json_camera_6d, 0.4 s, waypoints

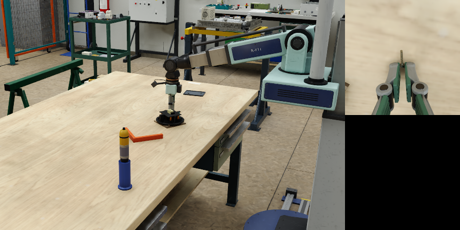R -6 -31 2201, -3 94 34, 20 -33 92, 6. Base. Camera 1488, 2 -94 -34
{"arm": {"position": [-0.006, -0.031, 2.201], "rotation": [-0.978, -0.100, 0.181, 0.204, -0.327, 0.923], "gripper": 0.006}, "base": [0.000, 0.000, 0.000]}

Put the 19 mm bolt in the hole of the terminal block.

{"arm": {"position": [-0.005, -0.040, 2.196], "rotation": [-0.977, -0.103, 0.189, 0.212, -0.326, 0.921], "gripper": 0.000}, "base": [0.000, 0.000, 0.000]}
